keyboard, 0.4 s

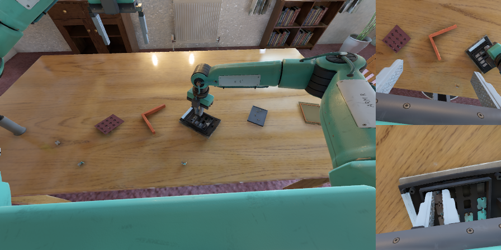R 54 540 465, 0 100 0, 82 0 -58, 14. L -191 207 475, 0 100 0, 100 0 5, 110. Base. Head -3 54. Camera 570, 0 81 58, 100 0 0

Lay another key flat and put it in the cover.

R> a1 f1 s1 x4
